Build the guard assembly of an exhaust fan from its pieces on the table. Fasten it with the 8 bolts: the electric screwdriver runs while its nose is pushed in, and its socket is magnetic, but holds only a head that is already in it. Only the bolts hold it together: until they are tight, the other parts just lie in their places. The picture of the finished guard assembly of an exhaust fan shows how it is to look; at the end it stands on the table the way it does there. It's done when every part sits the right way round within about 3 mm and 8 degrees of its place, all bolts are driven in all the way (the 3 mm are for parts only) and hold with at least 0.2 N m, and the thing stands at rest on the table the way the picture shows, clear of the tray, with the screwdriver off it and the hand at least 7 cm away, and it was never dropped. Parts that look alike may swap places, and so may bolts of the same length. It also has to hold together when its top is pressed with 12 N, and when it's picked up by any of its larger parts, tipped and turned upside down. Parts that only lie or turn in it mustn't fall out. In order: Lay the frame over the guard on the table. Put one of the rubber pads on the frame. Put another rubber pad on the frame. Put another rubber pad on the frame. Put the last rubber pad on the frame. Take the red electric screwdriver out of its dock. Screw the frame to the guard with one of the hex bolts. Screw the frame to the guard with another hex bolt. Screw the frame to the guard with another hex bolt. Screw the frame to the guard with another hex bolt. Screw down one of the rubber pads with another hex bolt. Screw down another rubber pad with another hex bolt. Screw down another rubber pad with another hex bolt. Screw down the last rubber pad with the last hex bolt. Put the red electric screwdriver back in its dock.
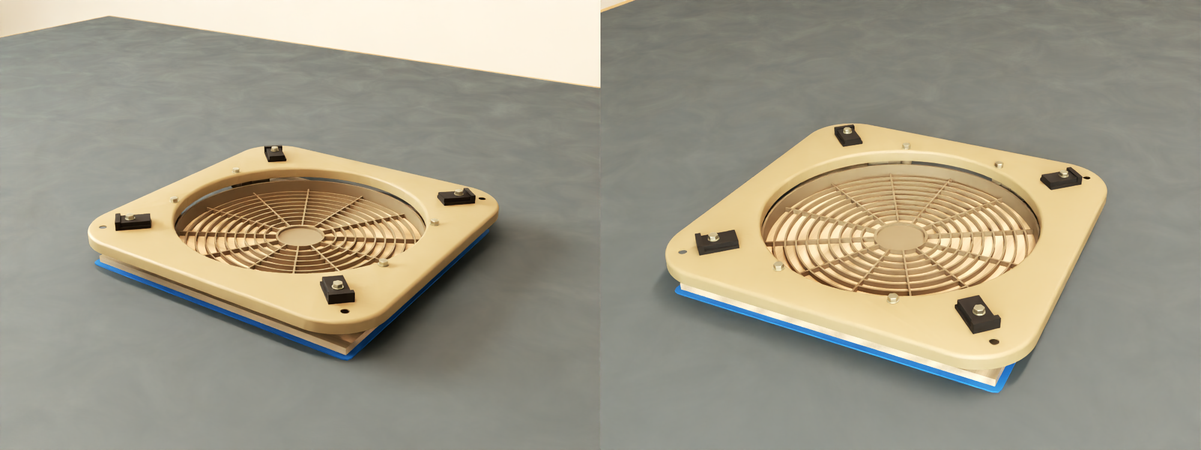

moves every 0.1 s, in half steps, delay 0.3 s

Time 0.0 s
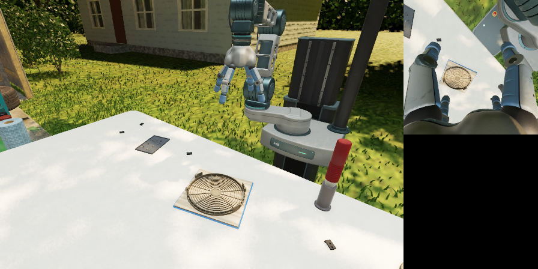C527 R530559435500600500575500434161t500407658i593500658m500593658r407500658e569504494

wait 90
R500490500e500490500
R500476500e500476500
R500460500e500458500
R500448500e500446500
R500440500e500438500
R500440500e503436499
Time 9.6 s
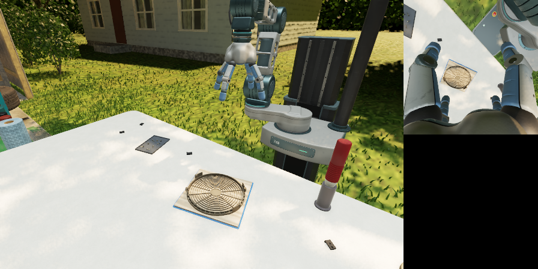C527 R530555435500600500575500434161t500407658i593500658m500593658r407500658e569502494

R500446500e504438500
R500458500e507448499
R500474500e507464499
hold
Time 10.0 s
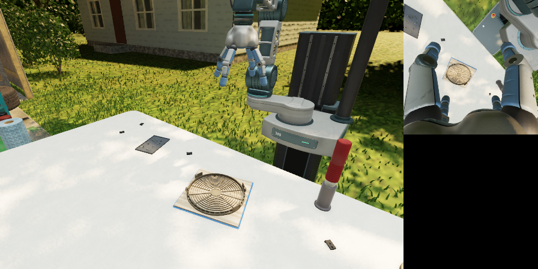C527 R530541435500600501575501434161t500407658i593500658m500593658r407500658e568488494

hold
hold
hold
hold
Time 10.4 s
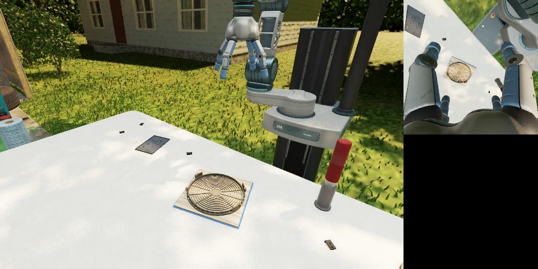C527 R530539434500600500575500434161t500407658i593500658m500593658r407500658e569483494

hold
hold
hold
B506500500
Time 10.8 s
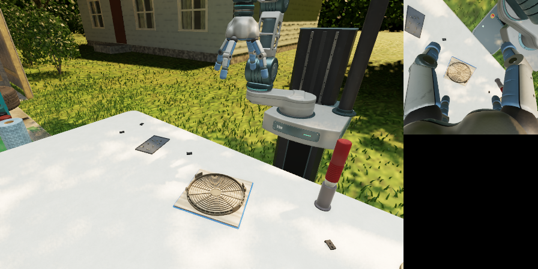C527 R530538435500600500575500434161t500407658i593500658m500593658r407500658e569483494

B520500500
B533500500
B536500500
B529500500
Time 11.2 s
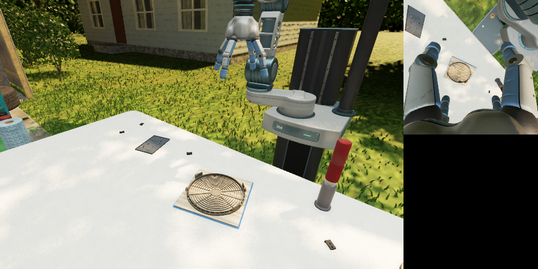C527 R529538434500600500575500434161t500407658i593500658m500593658r407500658e569483494

B515500500
hold
hold
hold
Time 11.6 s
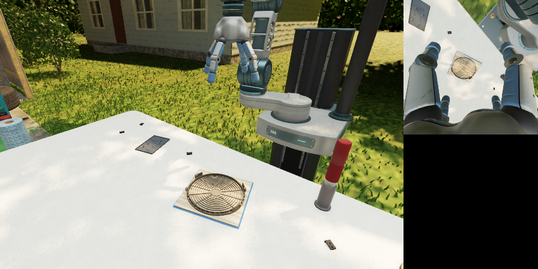C527 R519538423500600500575500434161t500407658i593500658m500593658r407500658e559483482

hold
hold
hold
hold
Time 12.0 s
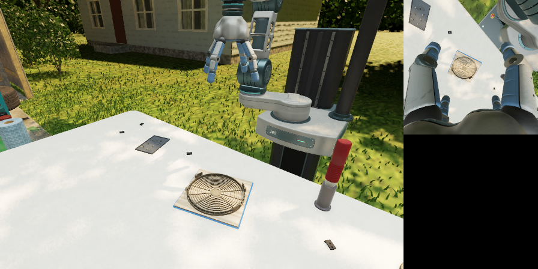C527 R520538423500600500575500434161t500407658i593500658m500593658r407500658e559483483

hold
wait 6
Re496492500
Re495492497
hold
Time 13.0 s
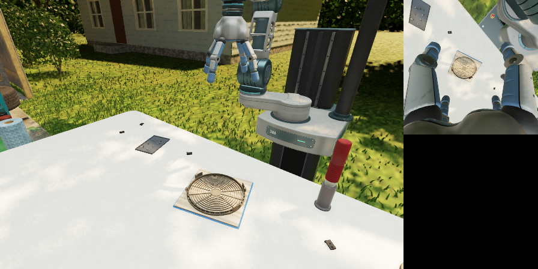C527 R520538423500600500575500434161t500407658i593500658m500593658r407500658e559483483

Re495496493
hold
hold
hold
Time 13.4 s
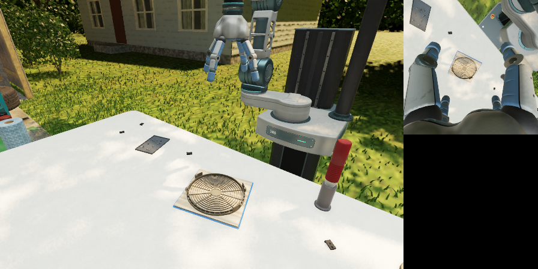C527 R520538423500600500576501434161t500407658i593500658m500593658r407500658e558482482

hold
hold
hold
hold
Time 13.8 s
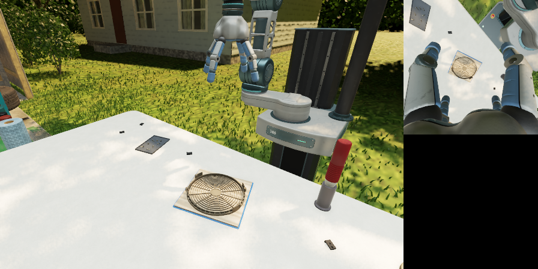C527 R520538423500600500575500434161t500407658i593500658m500593658r407500658e558482481

R502502496500502500500
R507508483500506500500e506508485
R513516466500512500500e514516474
R523526444500518500500e521526461
R531530437500522500500e513526459
R539530430502524501500
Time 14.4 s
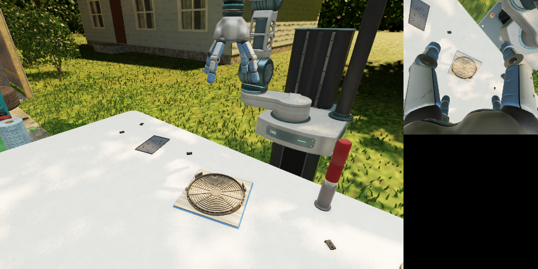C527 R520539421500600500573500432161t500407658i593500658m500593658r407500658e559484479

R544530421502526501500
R547532416500528500500
R546534418499530502500
R545536420500530500500
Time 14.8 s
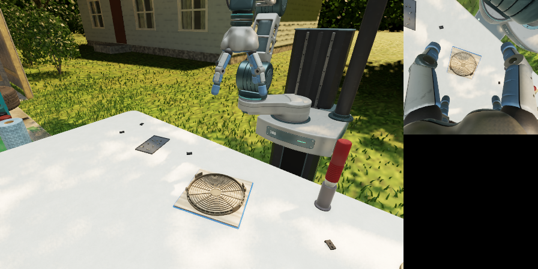C527 R527546408501600500561500421161t500407658i593500658m500593658r407500658e559487470

R542538416500528500500
R542540416498528499500
R546540418498528499500
R549540417498528499500
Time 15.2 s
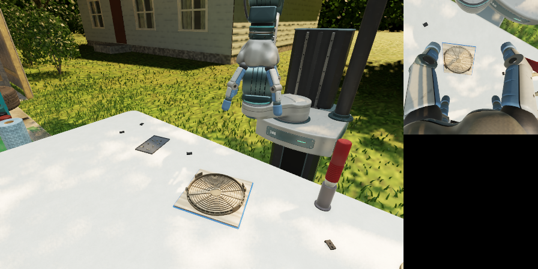C527 R537553390500600501543501410161t500407658i593500658m500593658r407500658e555485458

R547540416498528499500
R545540415497528501500
R543538414497528501500t500501500i499500500m500499500r501500500
R547538416498528499500
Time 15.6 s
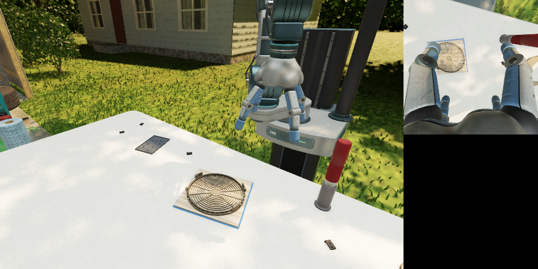C527 R545561375500600501526501403161t500407658i593500658m500593658r407500658e555484445

R554540420498530499500
R562540426498530499500t500503501i496500502m500496502r504500502
R568538432498528499500t500510503i486500504m500486504r514500504
R571538438498528499500t500518505i473500506m500473506r527500506
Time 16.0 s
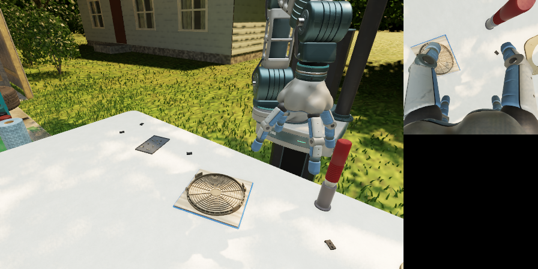C527 R555569358500600501505501400161t500408658i592500658m500592658r408500658e557483426

R573540444497528501500t500527505i457500505m500457505r543500505
R576540447497530501500i467500502m500467502r533500502
R576536450498530499500t500521500i467500497m500467497r533500497
R575534452498528499500t500508498i488500497m500488497r512500497
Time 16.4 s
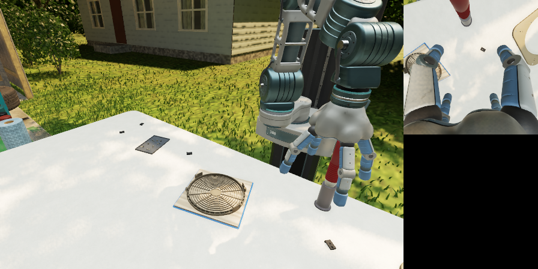C527 R570578342500600501481501402136t500420661i575500662m500576662r425500662e566485406

R575534452498528499500t500495495i509500494m500509494r491500494
R576536450498528499500t500488495i527500496m500527496r473500496
R579538449498528499500t500484497i529500497m500529497r471500497
R576538450498528499500t500498498i513500498m500513498r486500498
